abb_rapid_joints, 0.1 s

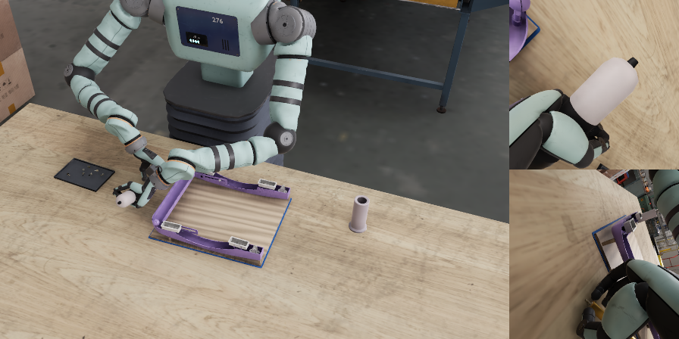R joints 34 39 -52 109 73 -63 -30, 397 -50 0, 31 4 -95, -15 99 -1, 5, tips 14 26 91, 15 52 92, 6 36 62. L joints 38 14 -38 82 64 -53 138, 527 -85 63, 16 -99 -5, -40 -11 91, 0, tips 13 -31 102, 17 -37 103, 4 -35 101. Torso joints 240. Base. Camera 1477 688 1132, -71 -28 -64, -37 93 1
T_ROB_R: MoveAbsJ [34.5,38.7,-51.8,108.8,73.0,-62.8,-29.9], vmax, fine, tool0;
T_ROB_R: g_MoveTo 5.4;
T_ROB_R: Set_thumb [13.7,26.2,91.1];
T_ROB_R: Set_index [14.8,52.0,92.1];
T_ROB_R: Set_middle [5.5,36.4,62.2];
T_ROB_L: MoveAbsJ [38.3,13.7,-37.9,81.6,64.0,-53.0,138.1], vmax, fine, tool0;
T_ROB_L: g_MoveTo 0.0;
T_ROB_L: Set_thumb [12.9,-31.0,101.9];
T_ROB_L: Set_index [17.0,-36.7,103.1];
T_ROB_L: Set_middle [3.5,-35.5,100.9];
Set_torso [240.2];
Set_base [0.0,0.0,0.0];

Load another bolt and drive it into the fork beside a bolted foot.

T_ROB_R: MoveAbsJ [34.5,39.3,-51.7,110.2,72.9,-63.4,-28.6], vmax, fine, tool0;
T_ROB_R: g_MoveTo 4.8;
T_ROB_R: Set_thumb [14.7,27.2,91.2];
T_ROB_R: Set_index [14.4,52.9,92.7];
T_ROB_R: Set_middle [4.7,36.4,62.2];
T_ROB_L: MoveAbsJ [38.4,13.8,-38.0,81.9,63.8,-53.4,138.7], vmax, fine, tool0;
T_ROB_L: Set_thumb [18.4,-49.0,94.9];
T_ROB_L: Set_index [15.2,-16.3,90.0];
T_ROB_L: Set_middle [3.7,-35.2,100.9];
